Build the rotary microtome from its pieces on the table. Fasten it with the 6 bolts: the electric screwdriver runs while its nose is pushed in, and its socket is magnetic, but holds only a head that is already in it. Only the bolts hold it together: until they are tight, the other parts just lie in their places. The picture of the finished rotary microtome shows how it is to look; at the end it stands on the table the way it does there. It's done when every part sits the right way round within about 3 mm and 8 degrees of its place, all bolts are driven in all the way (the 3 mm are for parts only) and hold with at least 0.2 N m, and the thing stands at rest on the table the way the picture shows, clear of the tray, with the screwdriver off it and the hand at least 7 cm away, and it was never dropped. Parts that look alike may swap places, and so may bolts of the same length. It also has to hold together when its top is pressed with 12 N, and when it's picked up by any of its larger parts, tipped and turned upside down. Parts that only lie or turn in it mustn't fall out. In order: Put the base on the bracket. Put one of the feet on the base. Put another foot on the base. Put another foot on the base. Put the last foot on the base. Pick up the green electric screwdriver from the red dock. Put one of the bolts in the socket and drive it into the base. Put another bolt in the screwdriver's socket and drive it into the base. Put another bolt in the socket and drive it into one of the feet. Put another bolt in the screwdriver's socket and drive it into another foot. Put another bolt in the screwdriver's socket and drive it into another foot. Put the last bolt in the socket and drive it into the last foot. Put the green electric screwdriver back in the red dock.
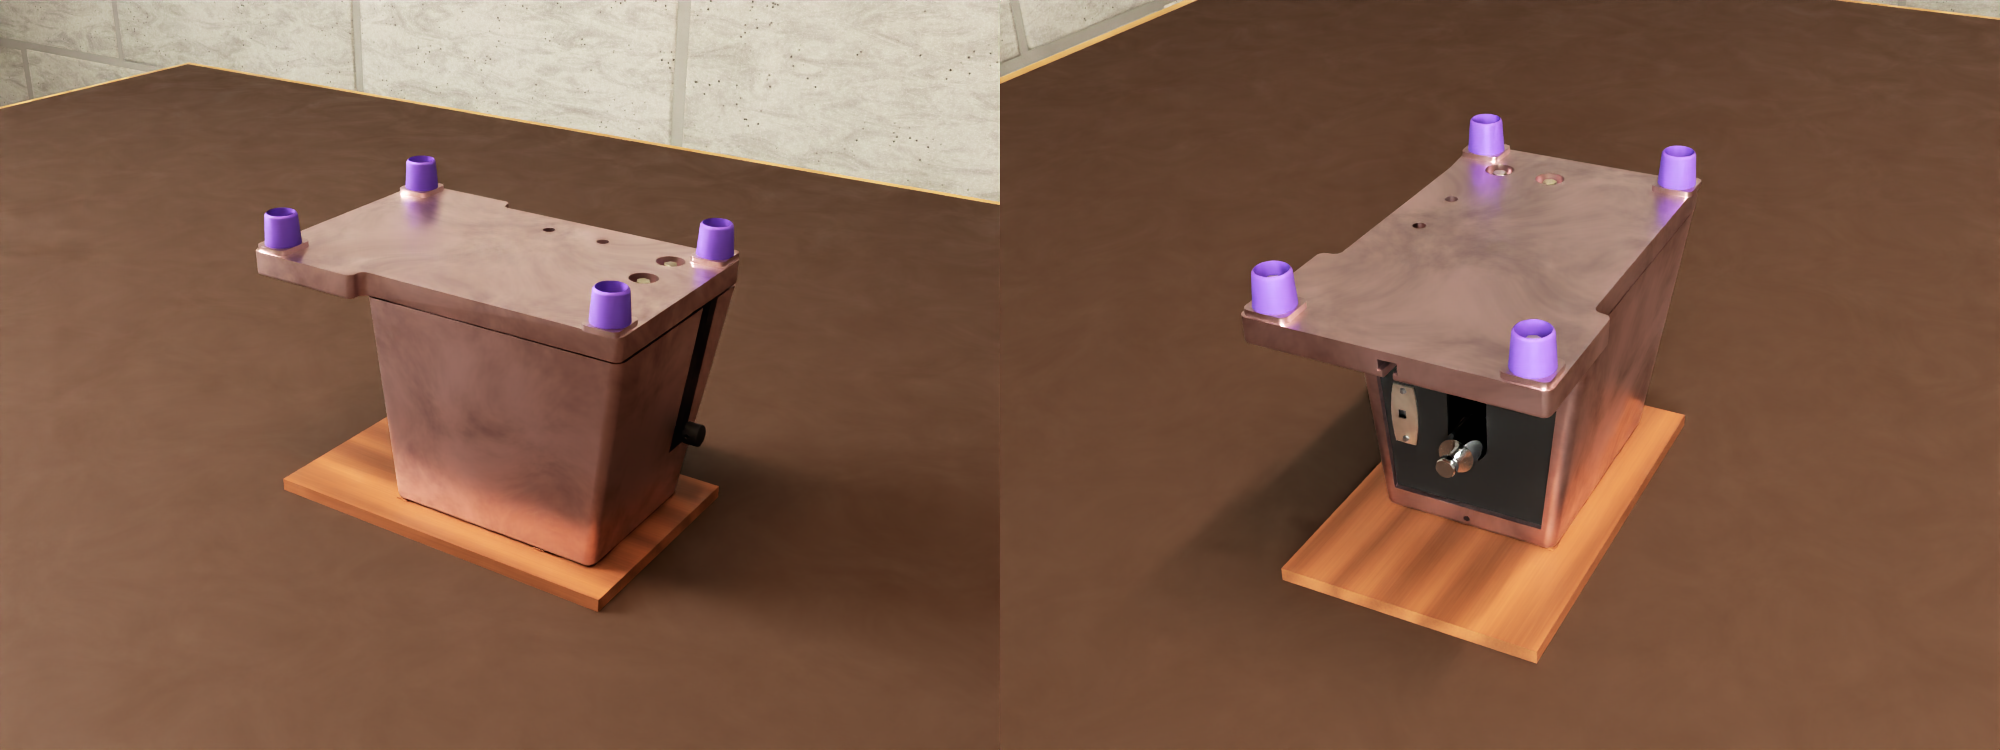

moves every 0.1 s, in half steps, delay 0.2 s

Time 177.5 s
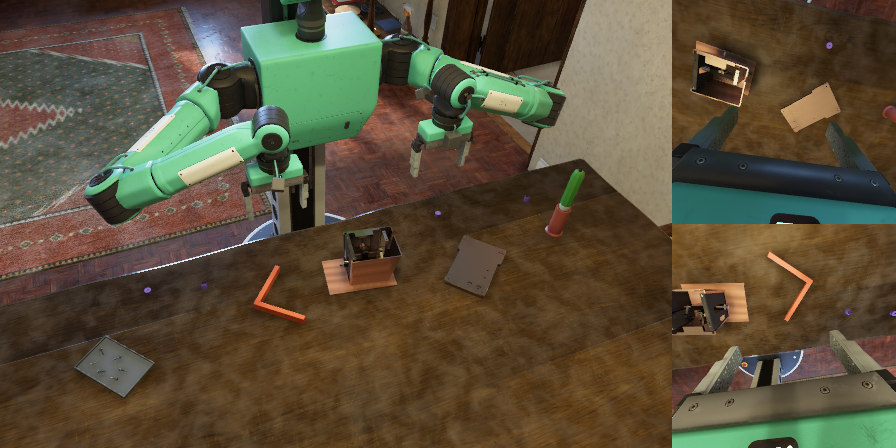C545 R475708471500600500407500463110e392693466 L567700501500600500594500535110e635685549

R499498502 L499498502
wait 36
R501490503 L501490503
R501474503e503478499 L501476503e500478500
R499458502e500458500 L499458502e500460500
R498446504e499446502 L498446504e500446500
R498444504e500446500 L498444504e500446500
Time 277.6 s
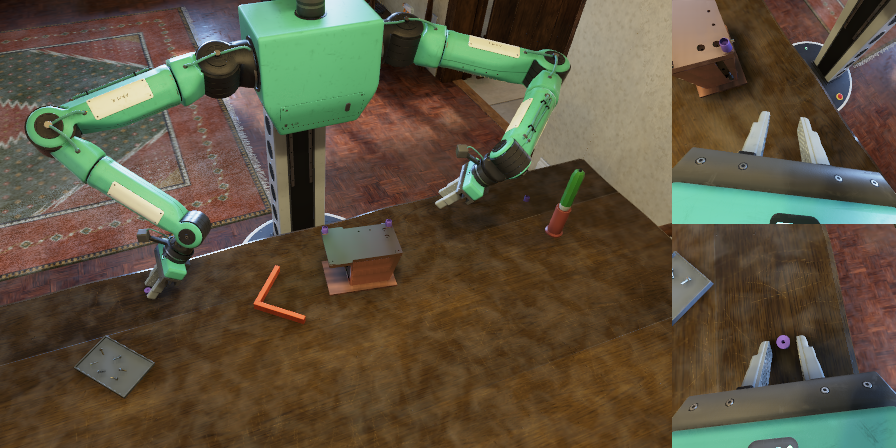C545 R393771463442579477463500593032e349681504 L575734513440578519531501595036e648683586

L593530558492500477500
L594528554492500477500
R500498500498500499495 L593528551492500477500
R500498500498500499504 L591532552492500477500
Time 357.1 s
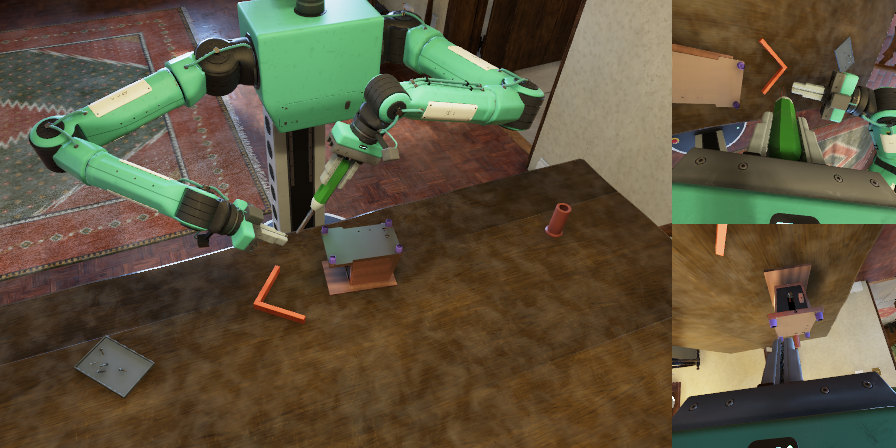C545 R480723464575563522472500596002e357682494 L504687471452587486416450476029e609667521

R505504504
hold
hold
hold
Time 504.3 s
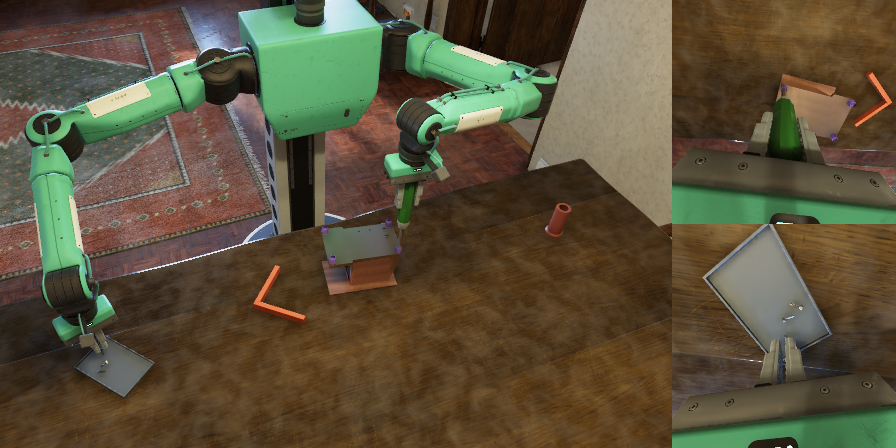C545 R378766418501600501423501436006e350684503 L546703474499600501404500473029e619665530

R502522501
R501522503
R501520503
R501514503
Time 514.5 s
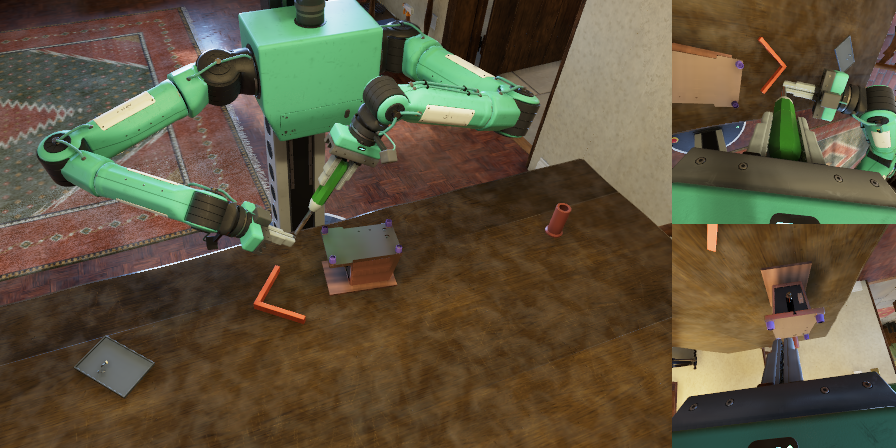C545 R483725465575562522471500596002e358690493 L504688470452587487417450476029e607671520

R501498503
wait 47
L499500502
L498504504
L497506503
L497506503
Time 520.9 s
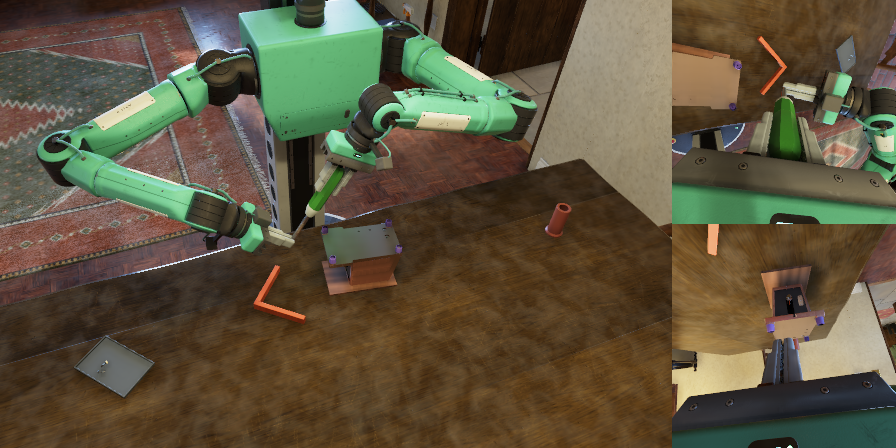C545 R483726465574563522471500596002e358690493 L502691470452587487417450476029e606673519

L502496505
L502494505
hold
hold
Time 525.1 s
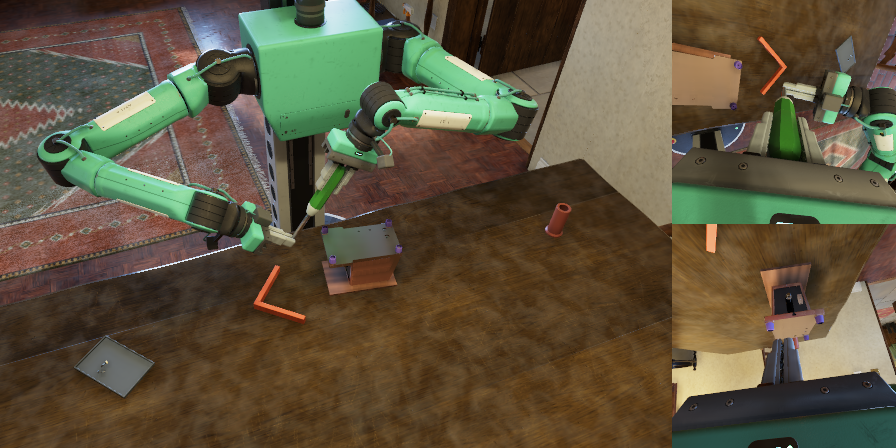C545 R483726466575563523471500596002e358690493 L502691470452587487417450476029e606673520

hold
hold
hold
hold
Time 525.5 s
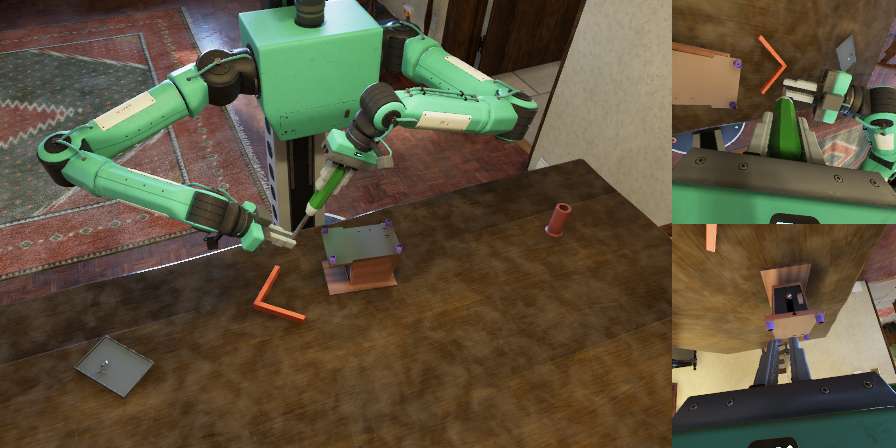C545 R483726466575562523471500596014e358690493 L502691470451587487417450476029e606673519

R499498502
R497498501
R494494499
R484488497 L506494507
R469482491497500501500 L517490512500500496500
R453484484497500503500 L532486522501500492500
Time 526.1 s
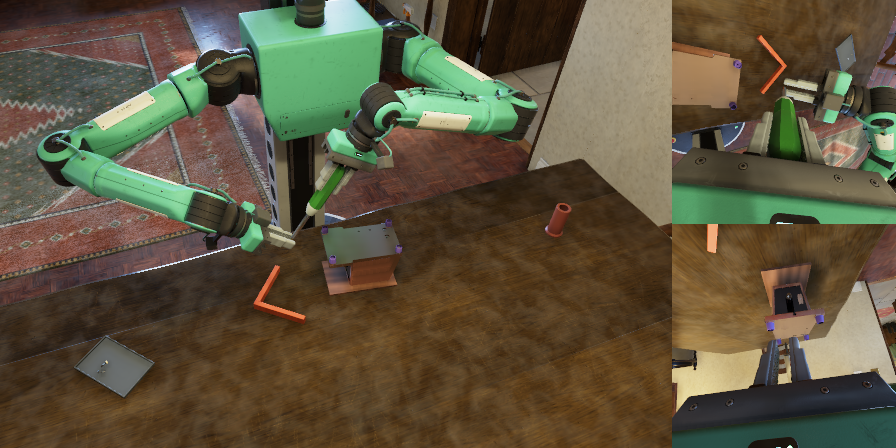C545 R483726465575562523471500596014e358690493 L502691470451587487417450476029e606673519

R436494477492496508500 L547482533504500486500e521470516
R426504470490494513500e478478525 L557480540506500481500
R417514464487492516500 L562482542505500478500
R413526460486492518500 L564490543508500477500e523468523
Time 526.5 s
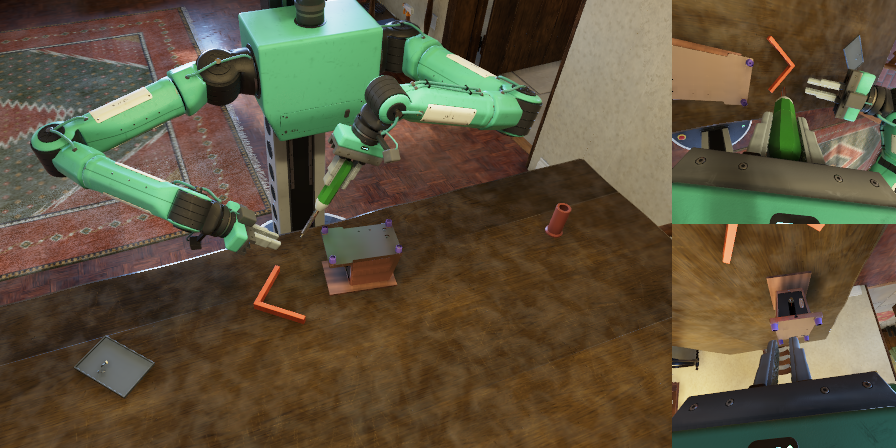C545 R473723462573565522470502595014e353686498 L508689474457589489414455475029e609670522

R412526456485490520500 L562486542508500477500
R414532456484490521497 L563492545508500475500
R417534455484490521507 L562498544507502475500
R419534456486488522500 L562502542507500475500
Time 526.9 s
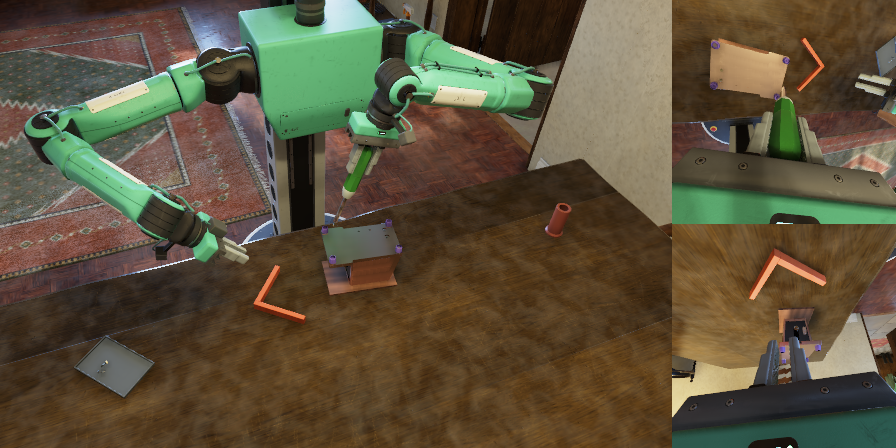C545 R458727454565574519465507594014e350683503 L519687481470595493409469473029e615662527

R420536459486488522500 L560508543506500476500
R420536459486488522500 L558514542507500479500e521482527
R419534461486488522500 L550520537505500483500e522474529
R419534461486488522500 L541524526504500486500e519474528
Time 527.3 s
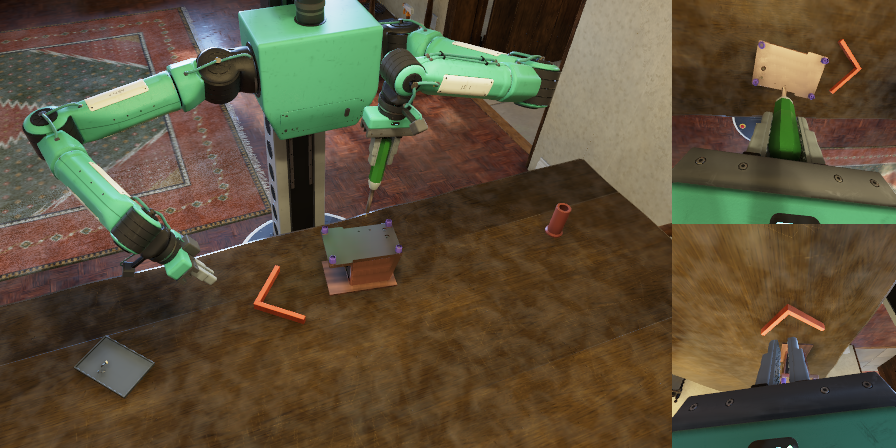C545 R440734445552584516456510589011e349682504 L531687489487599497405487473029e619659532

R420534463489488521500 L524522515
R420538463489488521500 L514520508502500496500
R419540461488488523500 L505512504
R416542462488486523500 L503506503
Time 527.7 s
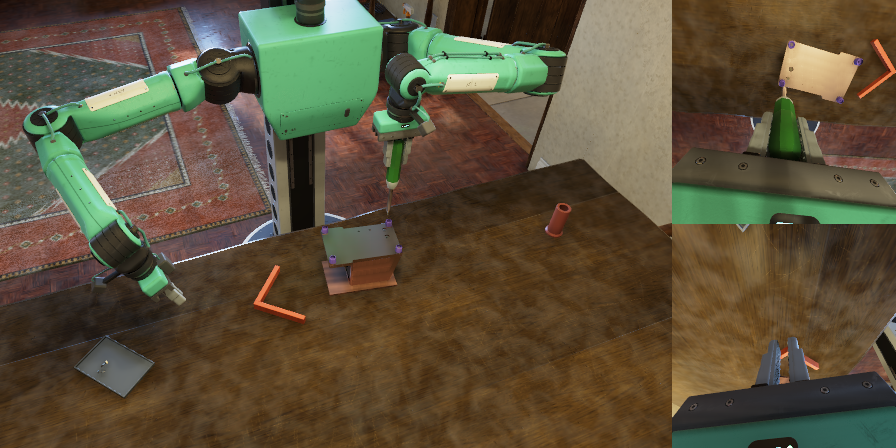C545 R423742436537592511447511584011e348683505 L541692496499600501404499472029e623655537

R416540462490486524500 L501502503
R419540461490488522500e511504485
R423540460490488522500
R425538461490488522500
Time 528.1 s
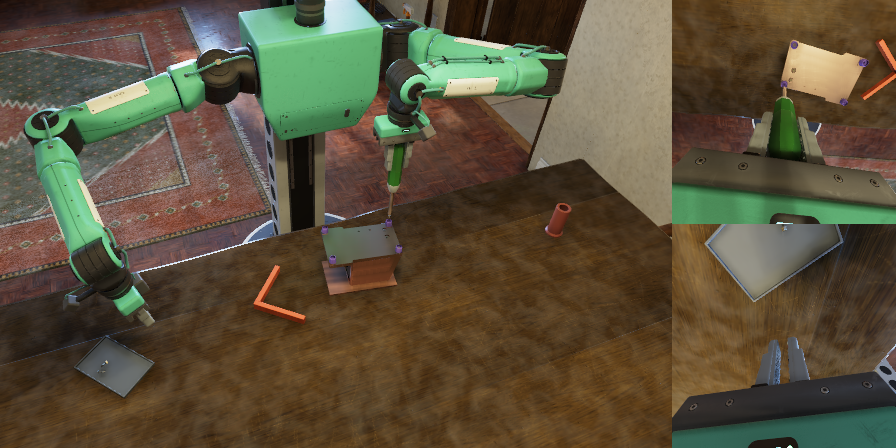C545 R406751427522597507438509578011e349684504 L542695496500600501404500472029e624656537

R431540464492488518500
R440534468494490515500
R457526479495494511500
R475516487497498507500
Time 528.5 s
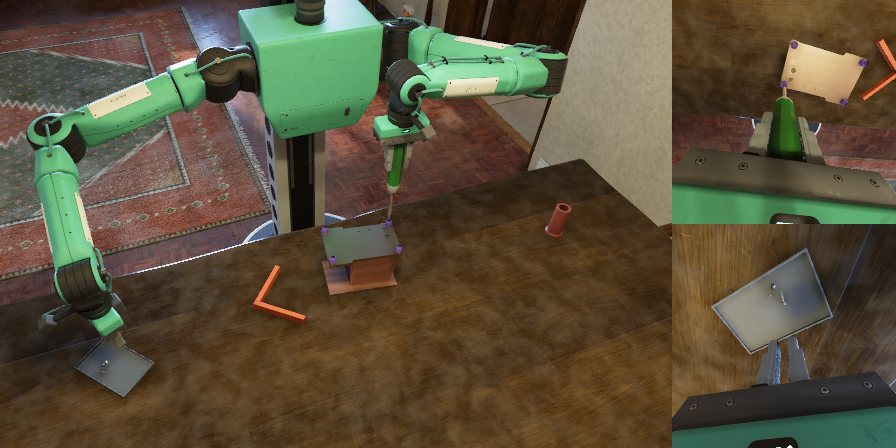C545 R388761418505600502429502571011e351686501 L542695496500600501404500472029e624656537

R491506496
hold
hold
hold
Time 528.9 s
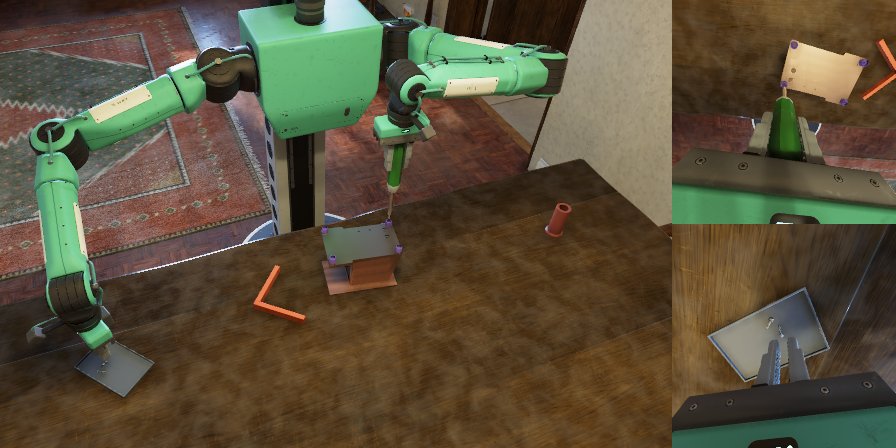C545 R381765414500600500428500569011e352687500 L542695496500600501404500472029e624656537

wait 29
L501500503
L501504503
L501506503
L502508501
L501508503
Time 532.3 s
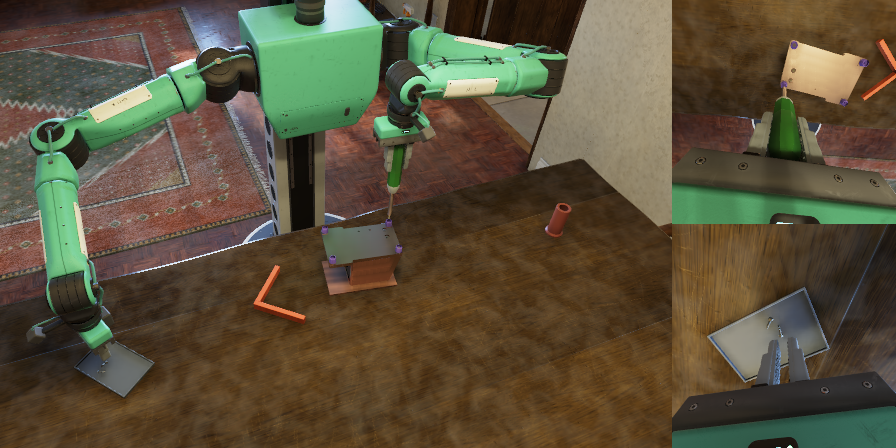C545 R381765414500600500428500569011e352687500 L542696496500600501404500472029e624656537

L501506503
L501506503
L501508503
L501508503
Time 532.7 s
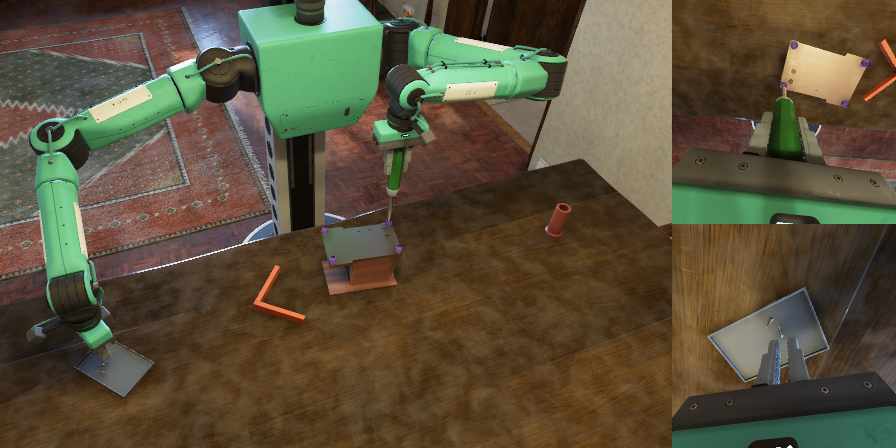C545 R381765414500600500428500569011e352687500 L542698496500600501404500472029e624657537

L501508503
L501506503
L501506503
L501496503
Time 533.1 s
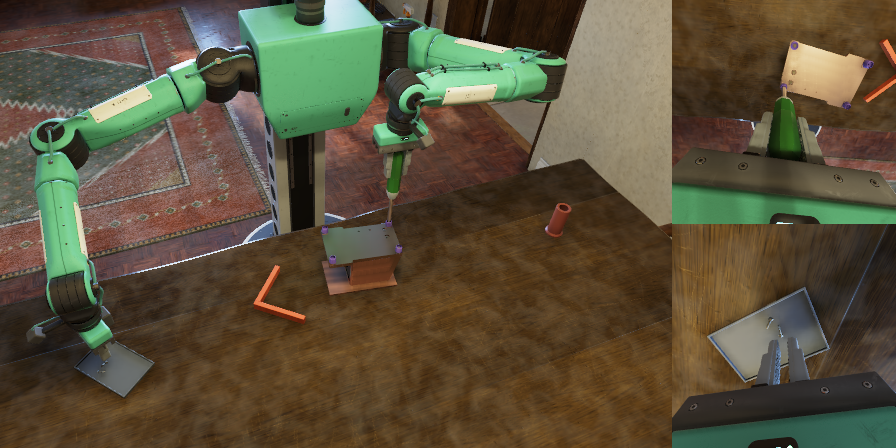C545 R381765414500600500428500569011e352687500 L542700495500600501404500472029e624659537

hold
hold
hold
hold
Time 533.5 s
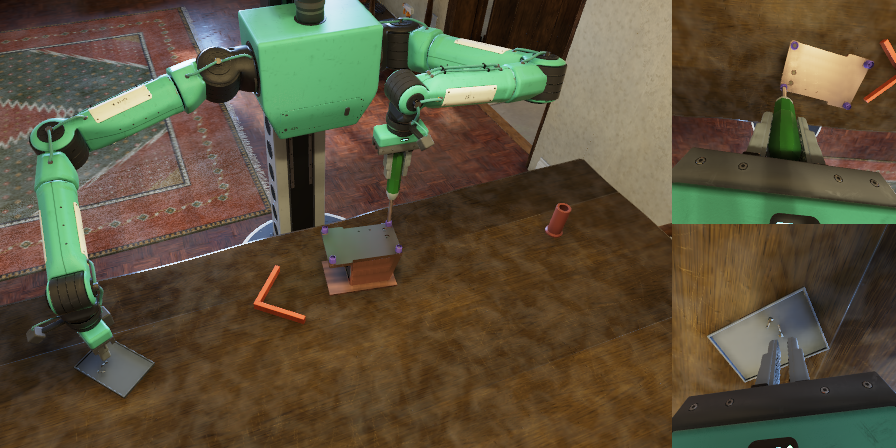C545 R381765414500600500428500569011e352687500 L542701495500600501404500472029e624659537

hold
hold
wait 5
L500494504
L502494505
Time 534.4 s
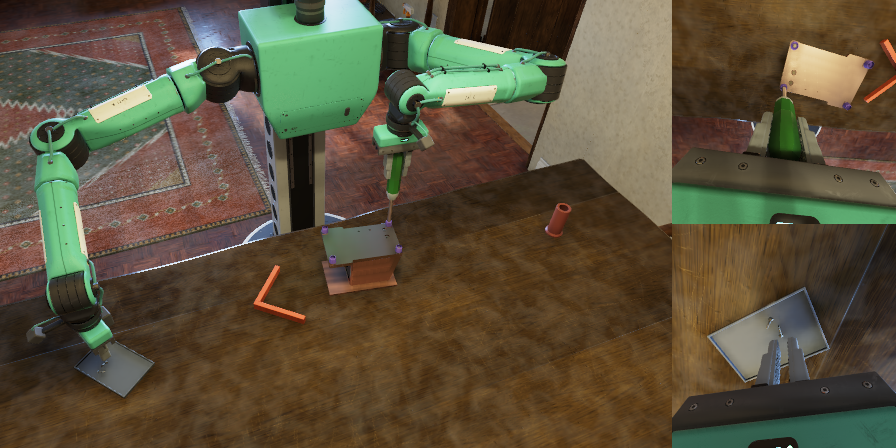C545 R381765414500600500428500569011e352687500 L542701495500600501404500472029e624659537

L503494503
L503496503
L503498503
L503500503
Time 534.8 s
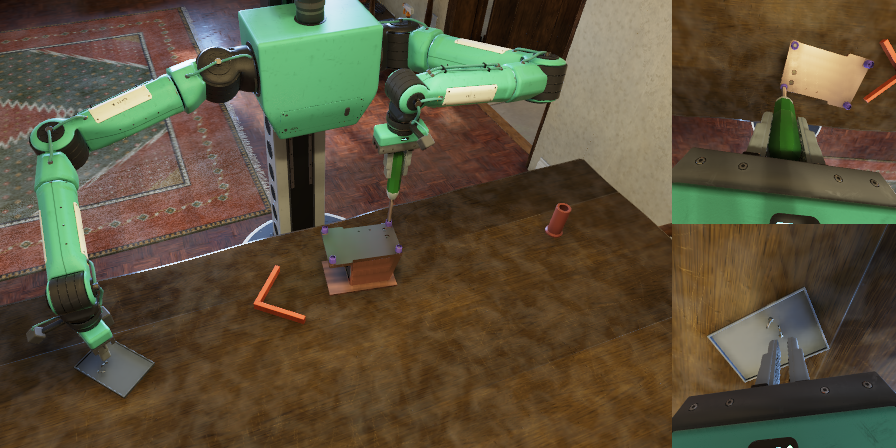C545 R381765414500600500428500569011e352687500 L542700495500600501404500472029e624659537

L503502503
L503502503
hold
hold
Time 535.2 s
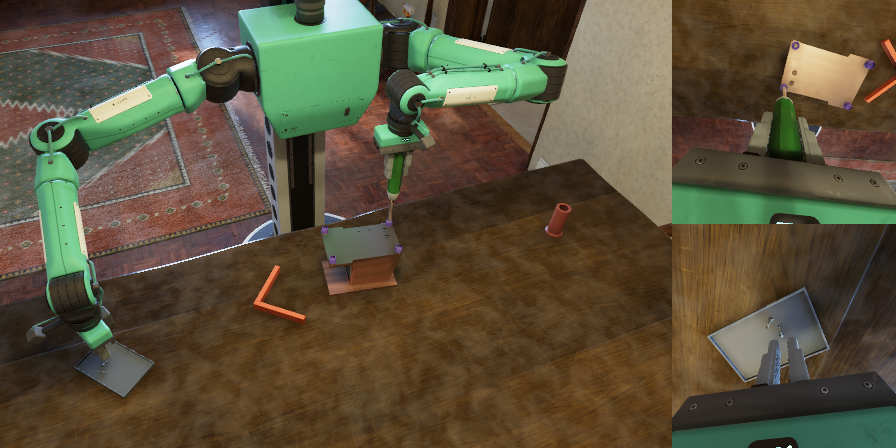C545 R381765414500600500428500569011e352687500 L542701496500600501404500472029e625659537

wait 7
L500500504
L499500506
L498502506
L497502503
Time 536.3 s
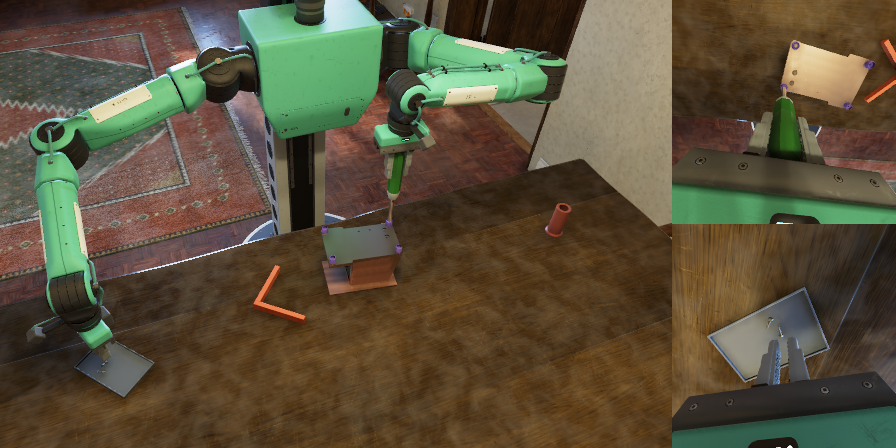C545 R381765414500600500428500569011e352687500 L542701496500600501404500472029e625659537

L498500499
L500500496
L503500497
hold
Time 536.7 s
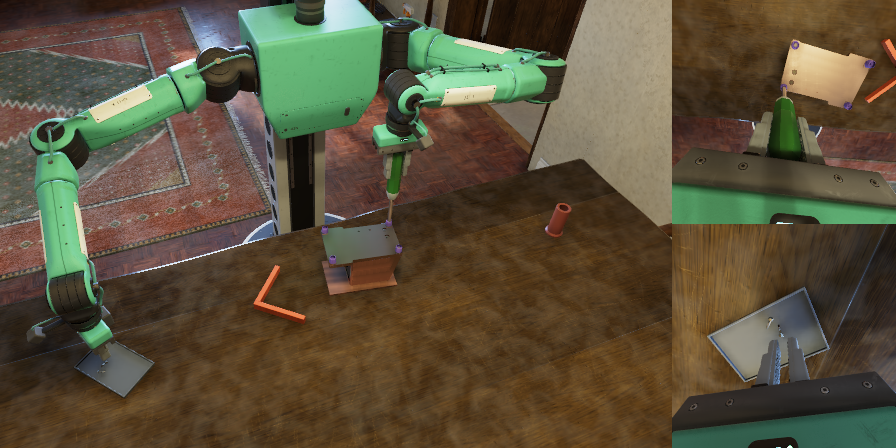C545 R381765414500600500428500569011e352687500 L542701496500600501404501473029e624659537

L506500502
L504500506
hold
L501500507
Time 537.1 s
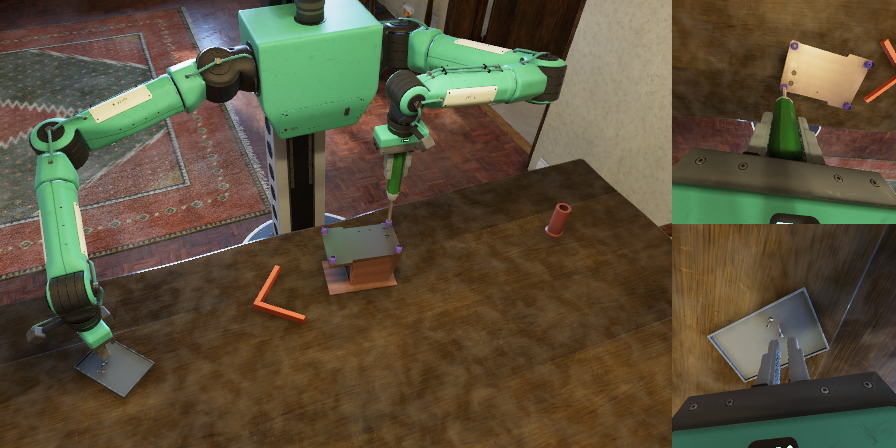C545 R381765414500600500428500569011e352687500 L542701495499600501404500473029e624659537

L498498506
hold
L497500501
L500500500
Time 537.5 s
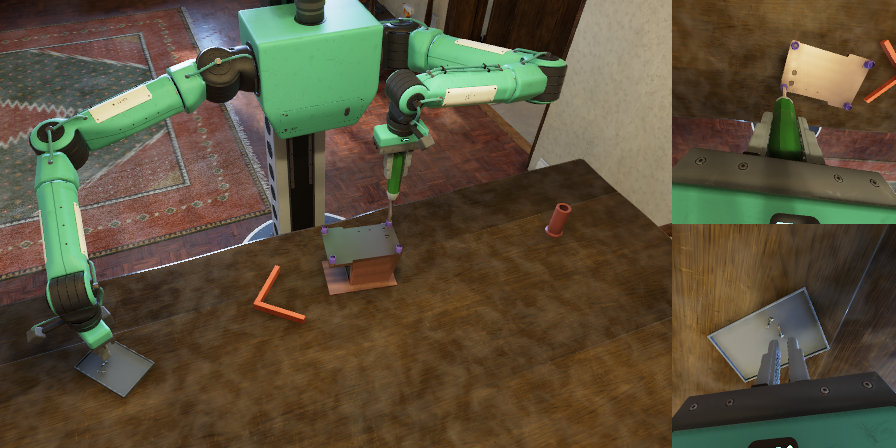C545 R381765414500600500428500569011e352687500 L542701496500600501404500472029e625659537

hold
L504500502
hold
L503500503
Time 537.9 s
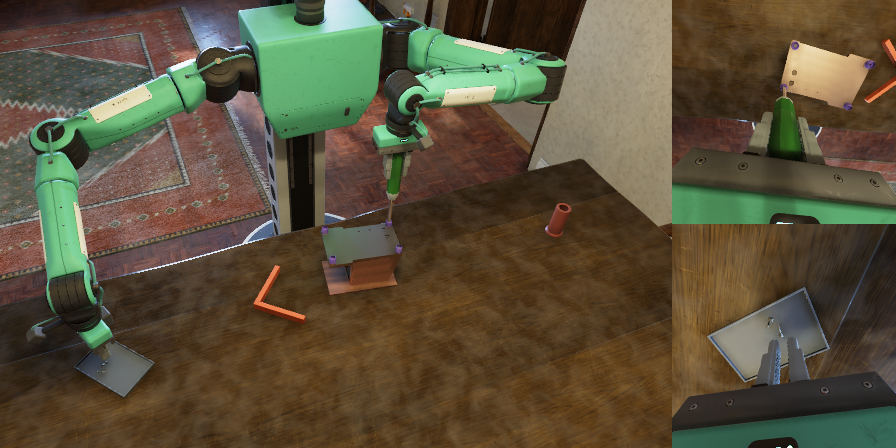C545 R381765414500600500428500569011e352687500 L542701495500600501404501472029e624659536

L502498505
hold
hold
hold
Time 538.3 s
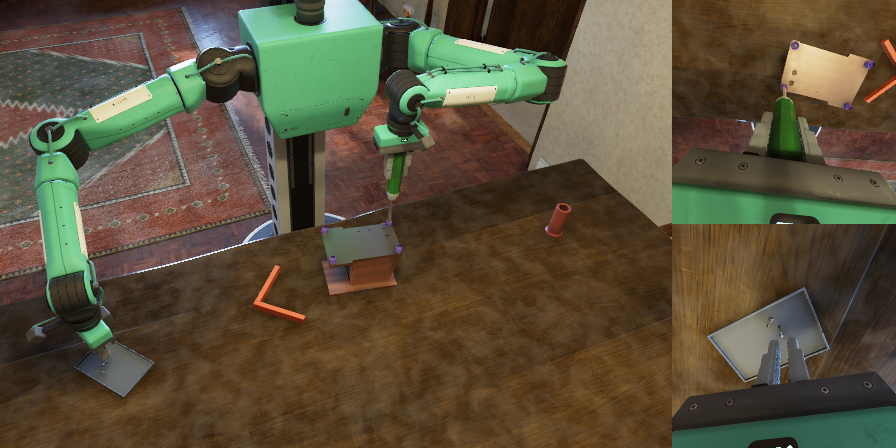C545 R381765414500600500428500569011e352687500 L542701496500600501404500472029e625660537

L501498503
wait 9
L501502503
L499504502
L499506502
hold
L501506503
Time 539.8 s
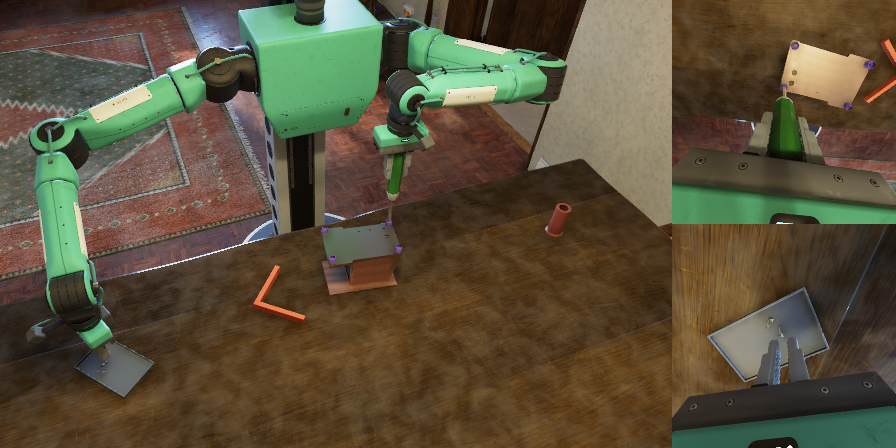C545 R381765414500600500428500569011e352687500 L542701496500600501404500472029e624660537

hold
hold
L501504503
L501506503
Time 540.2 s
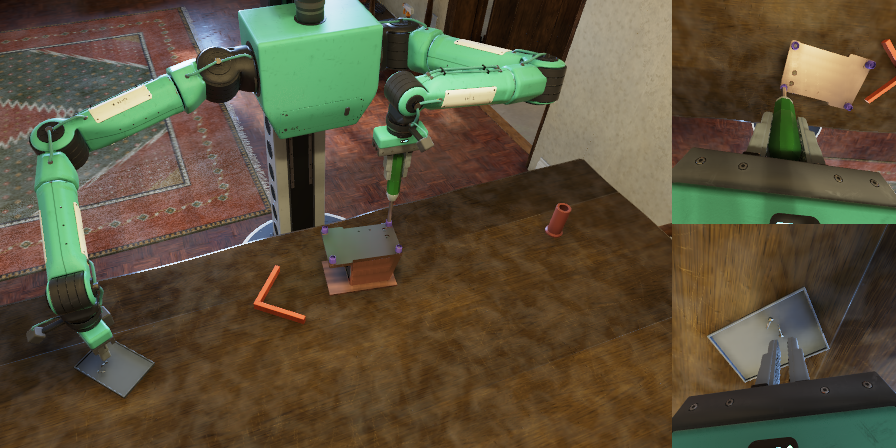C545 R381765414500600500428500569011e352687500 L542702495500600501404500472029e624660537

hold
L501506503
L501506503
hold
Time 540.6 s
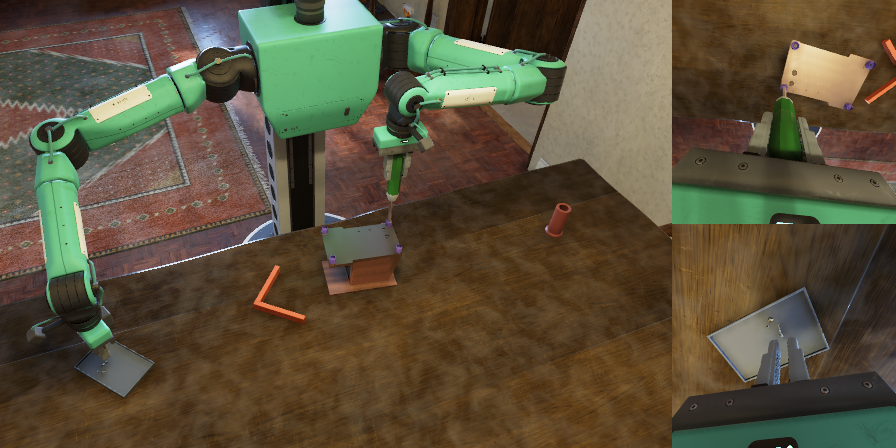C545 R381765414500600500428500569011e352687500 L542702495500600501404500472029e624660537

L501506503
hold
L501506503
hold
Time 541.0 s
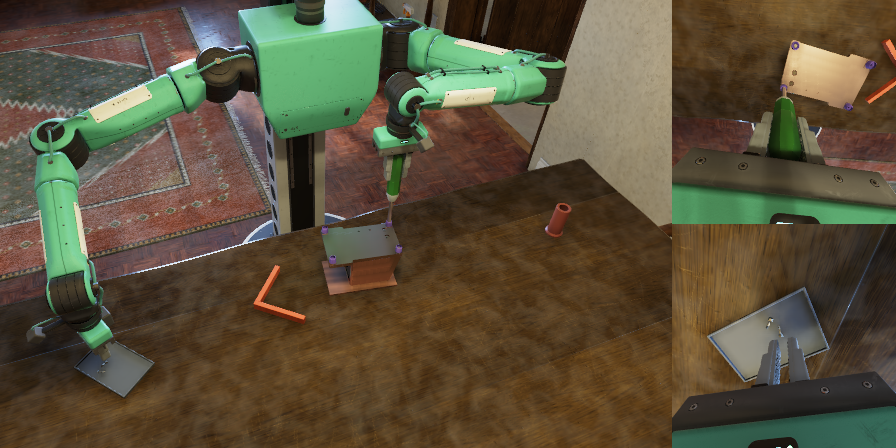C545 R381765414500600500428500569011e352687500 L542702495500600501404500472029e624660537

L501506503
hold
L501506503
L501508503
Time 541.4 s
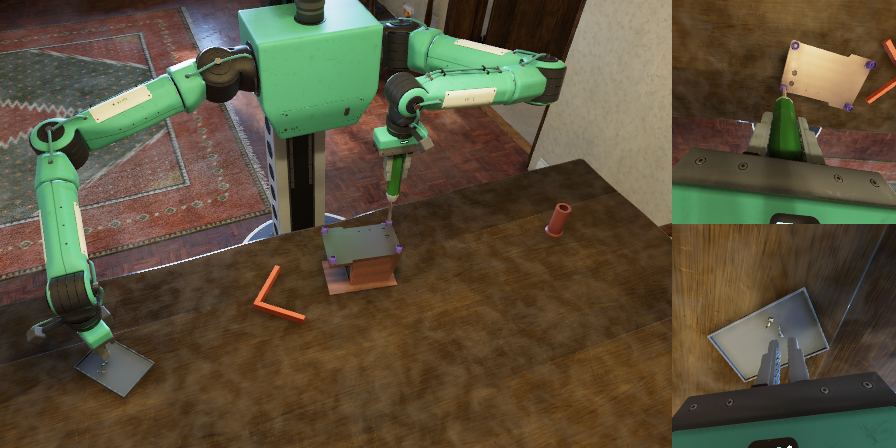C545 R381765414500600500428500569011e352687500 L542702495500600501404500472029e624660537

hold
L501506503
hold
hold
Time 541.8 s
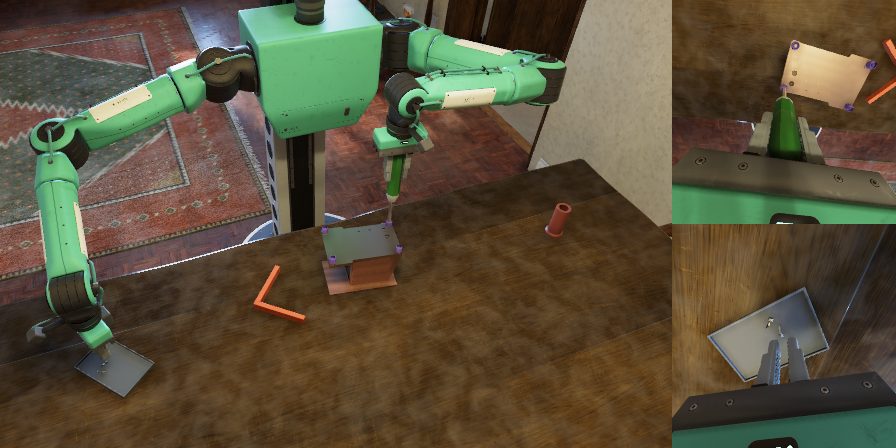C545 R381765414500600500428500569011e352687500 L542703495500600501404500472029e624660537

hold
hold
hold
Le483620473
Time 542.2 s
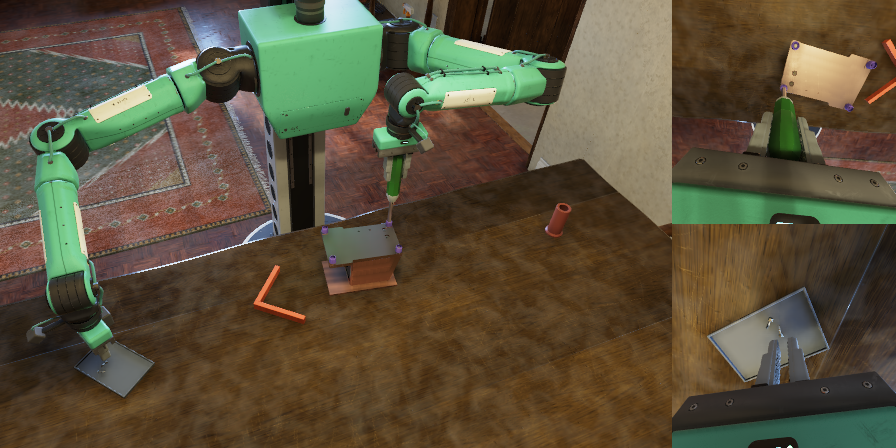C545 R381765414500600500428500569011e352687500 L542703495500600501404500472029e624660537

Re503502497
hold
hold
Le503496503
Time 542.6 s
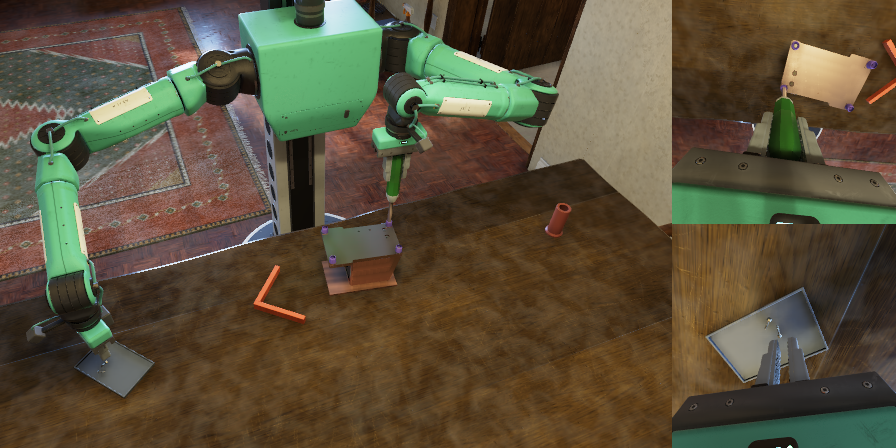C545 R381766415500600500428500569011e352689500 L542703496500600501404501473029e622674533

Re503504497 Le503484503
Le505482504
Re502508496 L501506503e503484503
Le503482503
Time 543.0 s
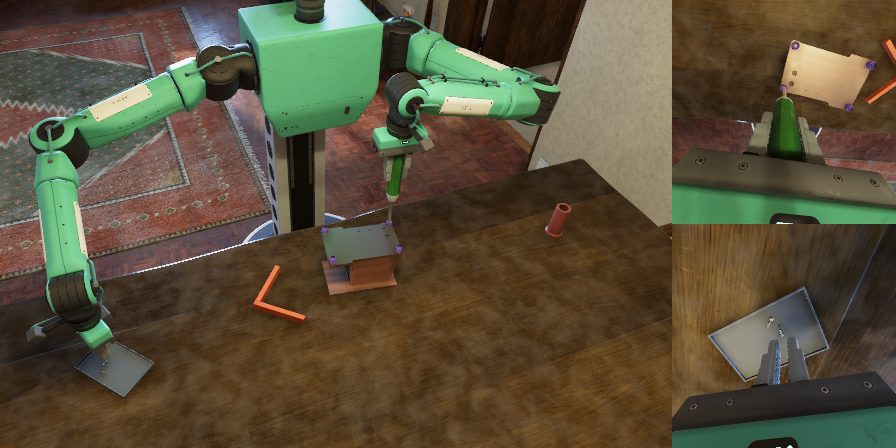C545 R381765414500600500428500569011e353687500 L542703495500600501404500472029e623672534

Re501510498 Le502486505
Le503482503
Re501514498
Le500498500
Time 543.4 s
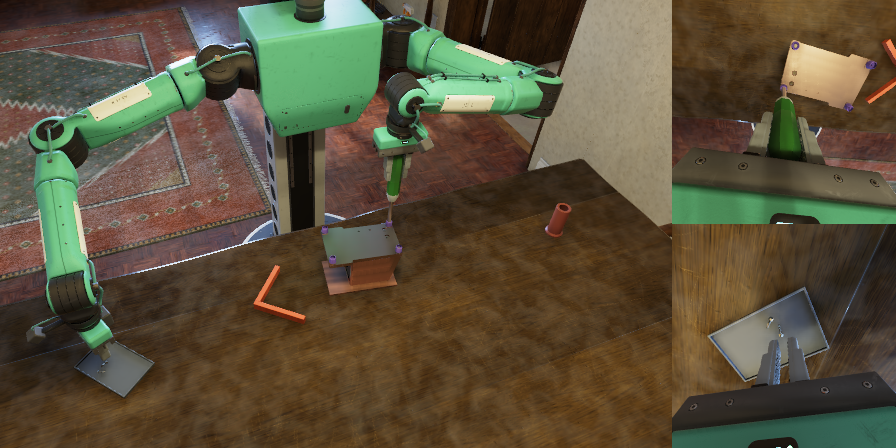C545 R381765414500600500428500569011e353686500 L542703495500600501404500472029e624667535

L501508503
hold
L500508504
L501506503
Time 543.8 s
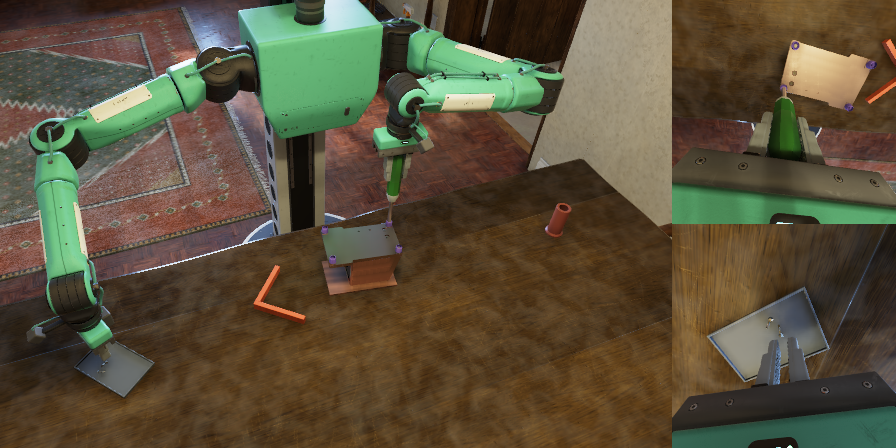C545 R381765414500600500428500569011e352687500 L542703495500600501404500472029e624666535

hold
L501506503
hold
L501506503
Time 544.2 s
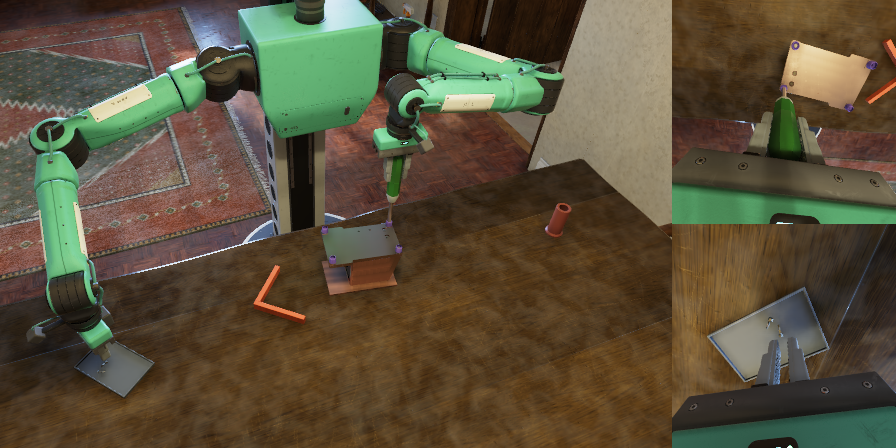C545 R381765414500600500428500569011e353687500 L542703495500600501404500472029e624666535

hold
hold
hold
hold
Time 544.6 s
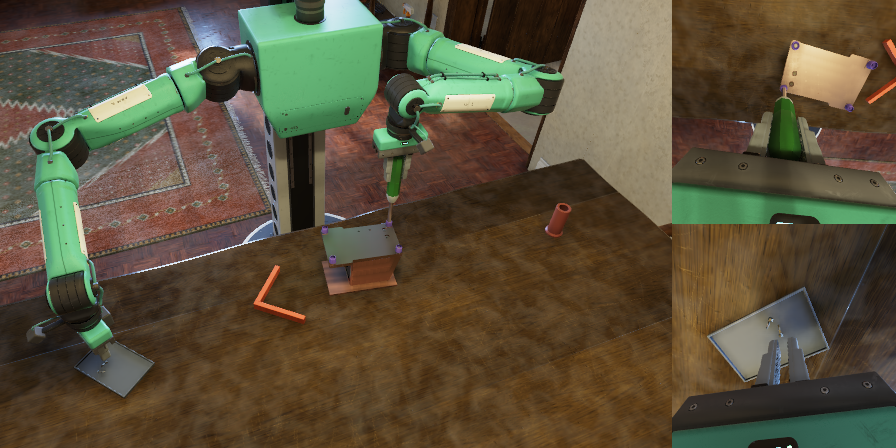C545 R381765414500600500428500569011e353687500 L542703495500600501404500472029e624666535

hold
hold
hold
hold
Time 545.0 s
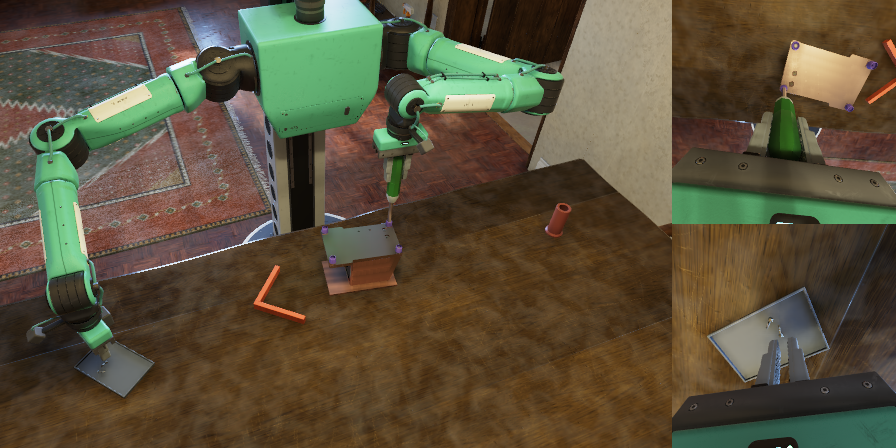C545 R381765414500600500428500569011e353687500 L542703495500600501404500472029e624666535

hold
hold
hold
hold
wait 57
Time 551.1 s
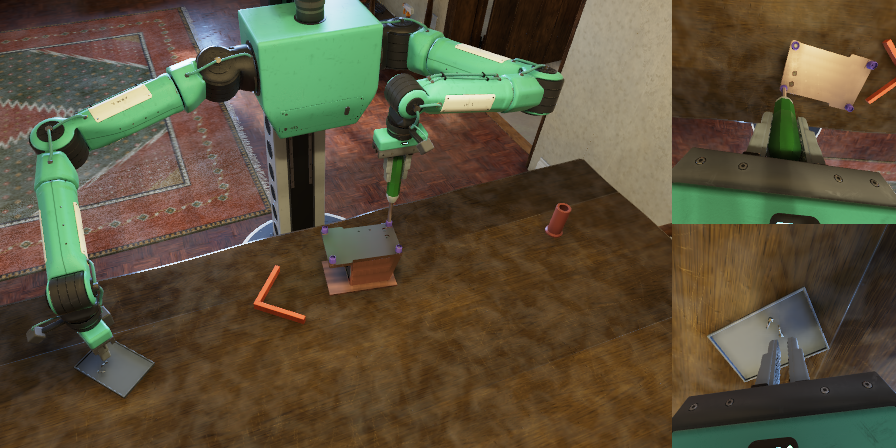C545 R381765414500600500428500569011e353687500 L542703495500600501404500472029e624666535

hold
hold
hold
hold
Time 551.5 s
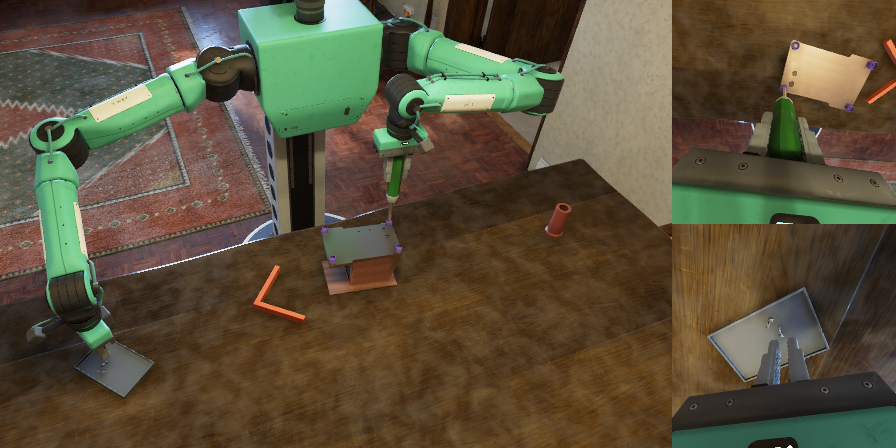C545 R381765414500600500428500569011e353687500 L542703495500600501404500472029e624666535

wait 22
R501500503
R502506501
R504514502
R504520502
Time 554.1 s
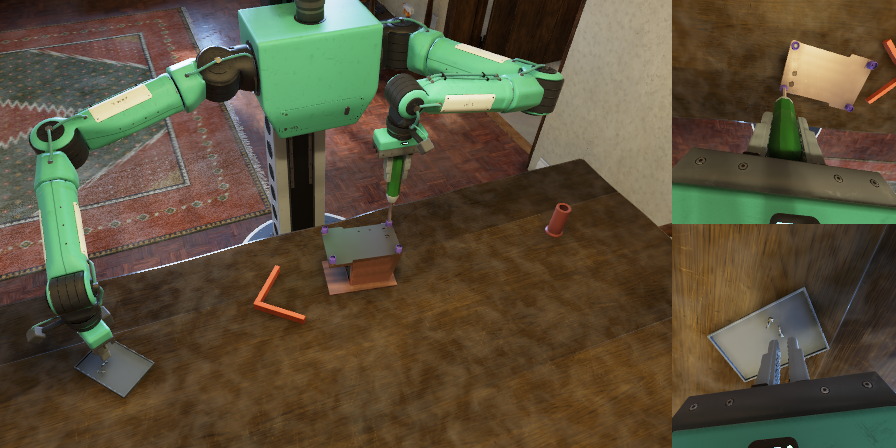C545 R381766414500600500428500569011e353687500 L542703495500600501404500472029e624666535

R504520502
R502518501
R502516501
R501510503
